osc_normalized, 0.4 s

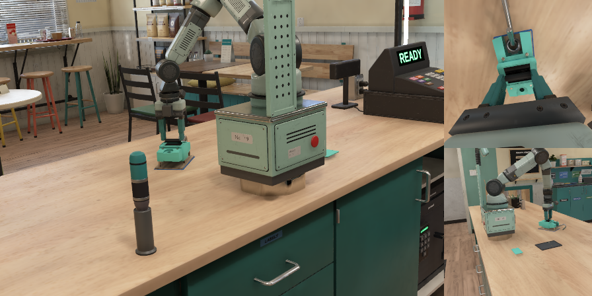R 423 10 95, 0 0 -100, -84 -54 0, 53. Camera -1038 1251 552, 68 -69 -26, -72 -69 -5

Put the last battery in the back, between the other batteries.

[-0.006, -0.004, -0.045, 0.000, 0.000, 0.000, -0.01]
